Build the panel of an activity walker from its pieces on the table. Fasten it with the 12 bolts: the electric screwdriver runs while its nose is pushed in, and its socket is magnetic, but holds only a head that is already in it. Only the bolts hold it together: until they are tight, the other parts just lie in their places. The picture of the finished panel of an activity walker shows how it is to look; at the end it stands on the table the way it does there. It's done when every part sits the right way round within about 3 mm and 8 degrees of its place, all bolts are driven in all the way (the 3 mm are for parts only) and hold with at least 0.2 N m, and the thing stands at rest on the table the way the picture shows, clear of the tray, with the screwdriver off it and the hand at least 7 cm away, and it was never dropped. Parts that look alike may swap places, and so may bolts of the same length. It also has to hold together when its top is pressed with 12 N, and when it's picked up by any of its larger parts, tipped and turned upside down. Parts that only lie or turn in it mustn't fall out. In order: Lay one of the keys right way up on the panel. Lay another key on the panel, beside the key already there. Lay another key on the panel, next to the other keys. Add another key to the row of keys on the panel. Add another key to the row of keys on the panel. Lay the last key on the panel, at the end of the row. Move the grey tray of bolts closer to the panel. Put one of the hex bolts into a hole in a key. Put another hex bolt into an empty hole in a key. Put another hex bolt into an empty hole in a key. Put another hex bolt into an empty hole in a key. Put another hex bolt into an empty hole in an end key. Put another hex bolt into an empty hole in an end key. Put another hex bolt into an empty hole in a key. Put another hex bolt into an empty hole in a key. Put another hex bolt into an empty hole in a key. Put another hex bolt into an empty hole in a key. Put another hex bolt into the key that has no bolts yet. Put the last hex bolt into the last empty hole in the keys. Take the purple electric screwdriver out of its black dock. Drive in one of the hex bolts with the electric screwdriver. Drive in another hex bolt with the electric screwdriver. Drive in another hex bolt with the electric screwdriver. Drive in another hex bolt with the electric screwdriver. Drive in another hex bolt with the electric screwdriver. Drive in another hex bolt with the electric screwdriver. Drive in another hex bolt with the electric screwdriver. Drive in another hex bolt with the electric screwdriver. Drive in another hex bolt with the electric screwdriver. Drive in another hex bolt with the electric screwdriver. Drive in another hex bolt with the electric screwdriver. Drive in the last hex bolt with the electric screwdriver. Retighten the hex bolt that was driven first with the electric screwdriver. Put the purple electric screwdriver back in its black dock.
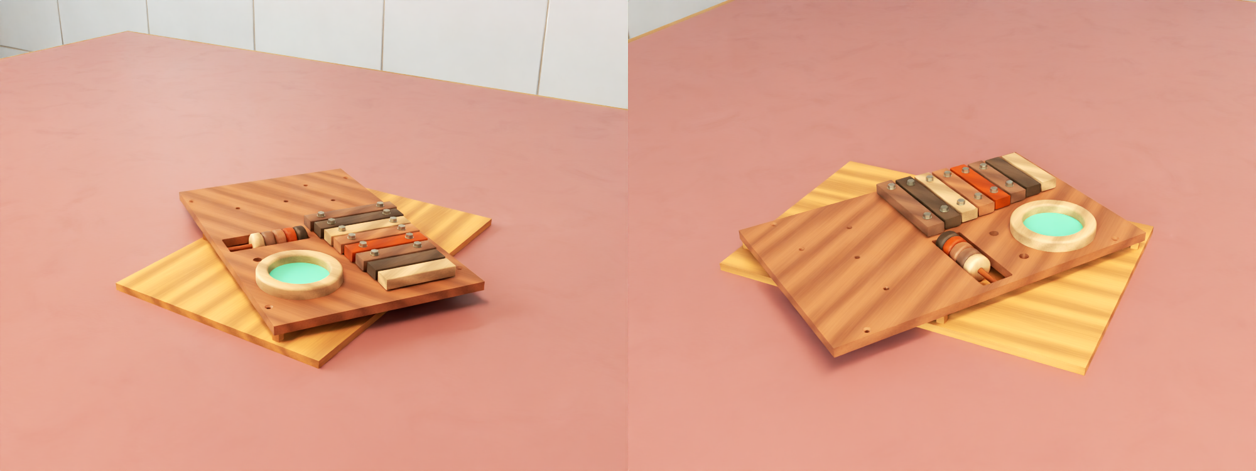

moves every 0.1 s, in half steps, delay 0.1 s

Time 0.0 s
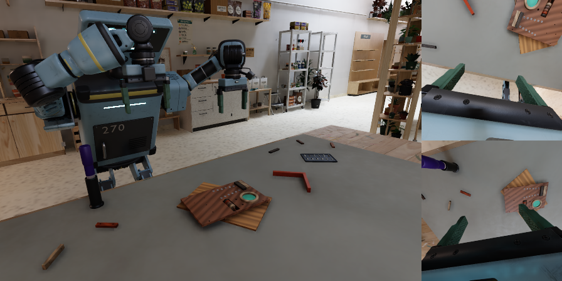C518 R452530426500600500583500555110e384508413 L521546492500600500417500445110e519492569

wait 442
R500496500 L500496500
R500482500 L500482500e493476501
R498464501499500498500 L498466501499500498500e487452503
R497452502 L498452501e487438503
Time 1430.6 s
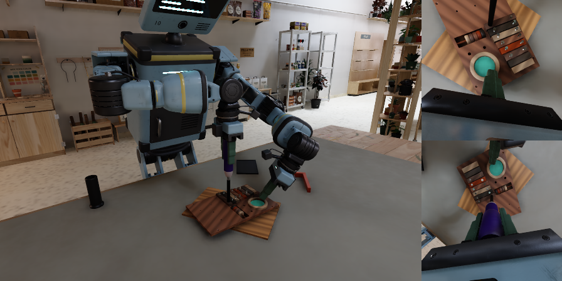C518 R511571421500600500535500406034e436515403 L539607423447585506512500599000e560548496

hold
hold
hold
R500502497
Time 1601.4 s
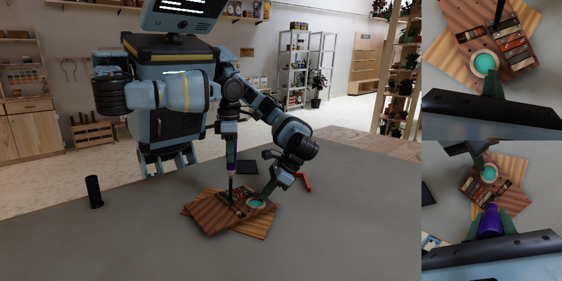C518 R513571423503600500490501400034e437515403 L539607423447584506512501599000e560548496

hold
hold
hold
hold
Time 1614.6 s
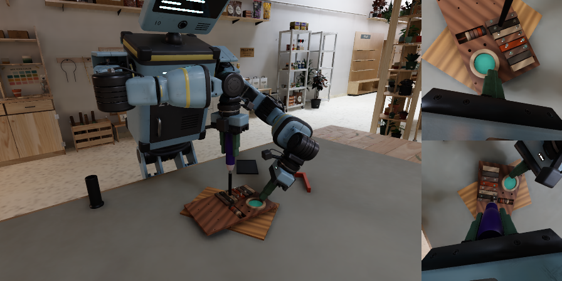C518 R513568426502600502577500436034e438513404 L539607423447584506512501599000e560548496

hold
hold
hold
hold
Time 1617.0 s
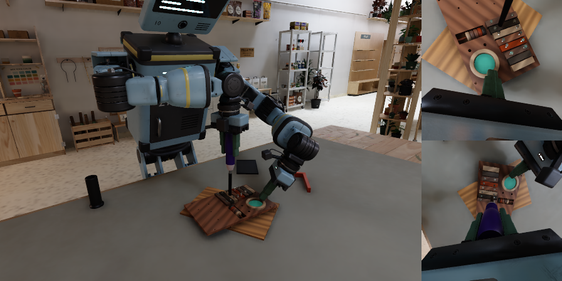C518 R513568426502600502577500436034e438513404 L539607423447584506512501599000e560548496

hold
hold
R504500499
R509500498
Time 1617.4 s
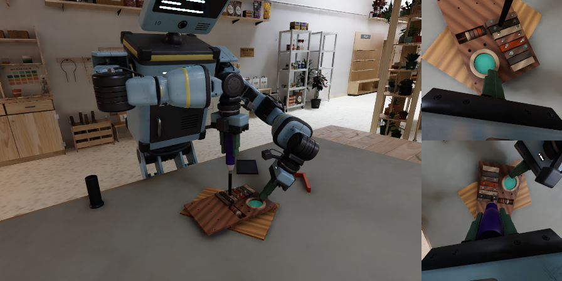C518 R513568426502600502577500436034e438513404 L539607423447584506512501599000e560548496

R513500497
R516502498
R513502500
R507502499
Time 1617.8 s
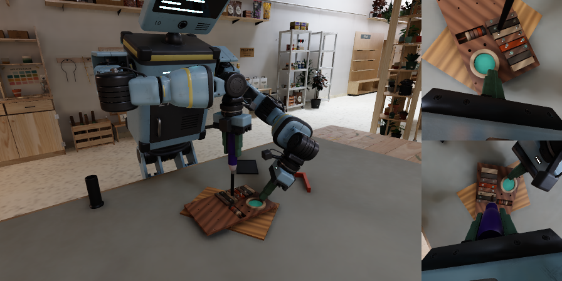C518 R515568426501600502577500436034e440513405 L539607423447584506512501599000e560548496

R503502498
R502502499
R502502499
hold
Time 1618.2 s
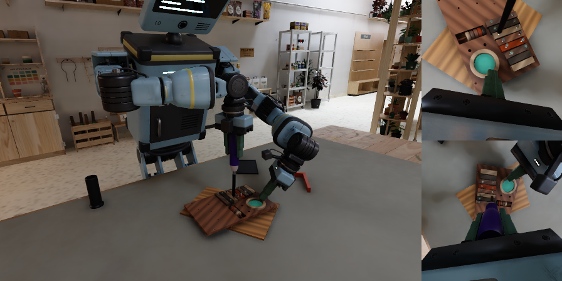C518 R516569426502600502577500436034e441514405 L539607423447584506512501599000e560548496

hold
R502500499
hold
hold
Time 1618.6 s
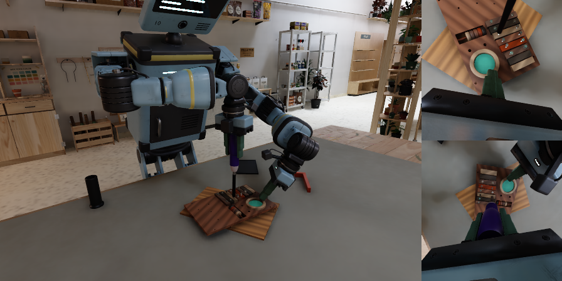C518 R516569426502600502577500436034e441514405 L539607423447584506512501599000e560548496

hold
hold
hold
hold
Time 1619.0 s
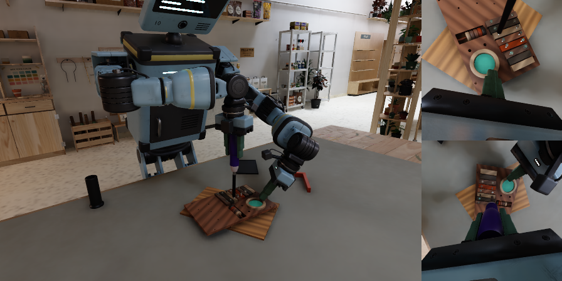C518 R516569426501600502577500436034e441514405 L539607423447584506512501599000e560548496

hold
hold
hold
hold
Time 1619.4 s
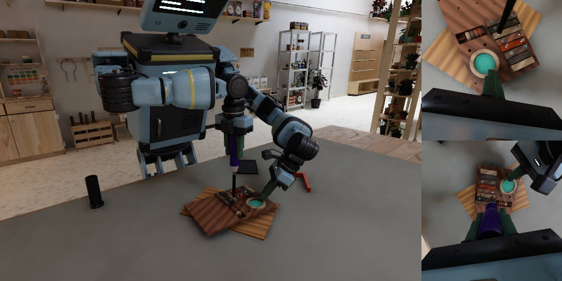C518 R516569426502600502577500436034e441514405 L539607423447584506512501599000e560548496

hold
hold
hold
hold
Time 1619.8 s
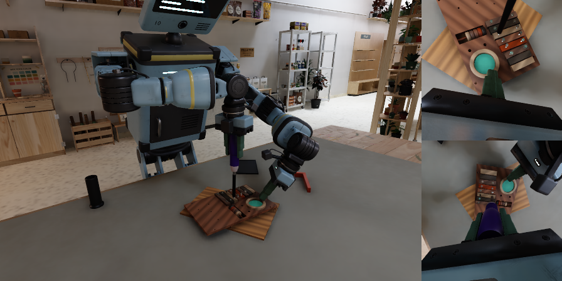C518 R516569426502600502577500436034e441514405 L539607423447584506512501599000e560548496

hold
hold
hold
hold
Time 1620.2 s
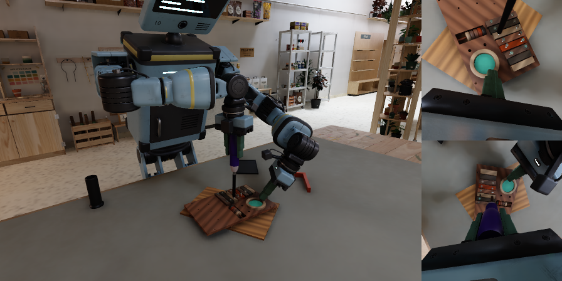C518 R516569426502600502577500436034e441514405 L539607423447584506512501599000e560548496

hold
hold
hold
hold
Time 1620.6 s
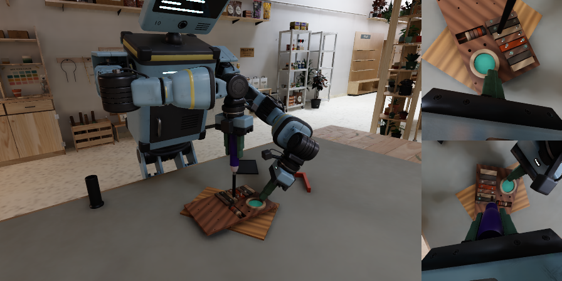C518 R516569426502600502577500436034e441514405 L539607423447584506512501599000e560548496

hold
hold
hold
hold
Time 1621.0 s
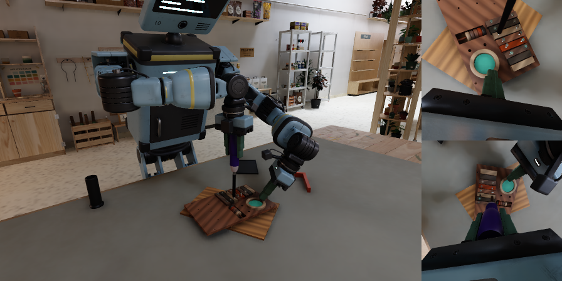C518 R516569426502600502577500436034e441514405 L539607423447584506512501599000e560548496

hold
hold
hold
hold
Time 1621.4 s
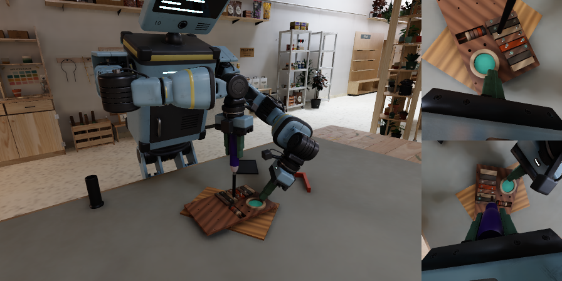C518 R516569426502600502577500436034e441514405 L539607423447584506512501599000e560548496

hold
hold
hold
hold
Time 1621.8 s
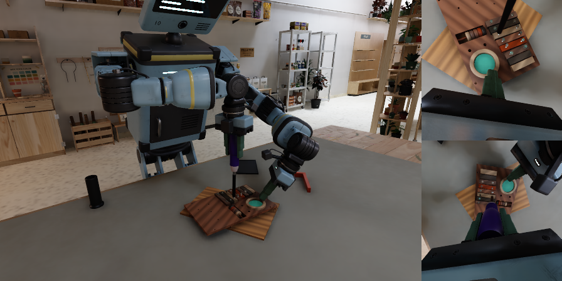C518 R516569426502600502577500436034e441514405 L539607423447584506512501599000e560548496

hold
hold
hold
hold
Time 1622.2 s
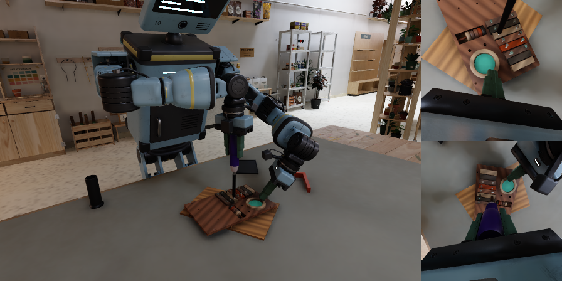C518 R516569426502600502577500436034e441514405 L539607423447584506512501599000e560548496

hold
hold
hold
hold
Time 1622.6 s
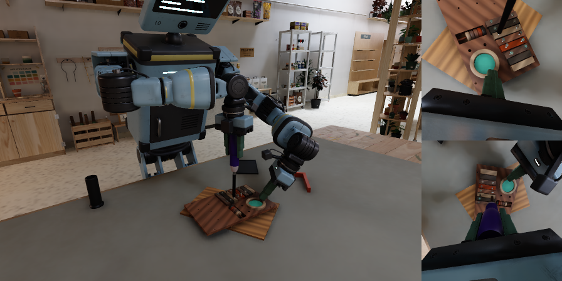C518 R516569426502600502577500436034e441514405 L539607423447584506512501599000e560548496

hold
hold
hold
hold
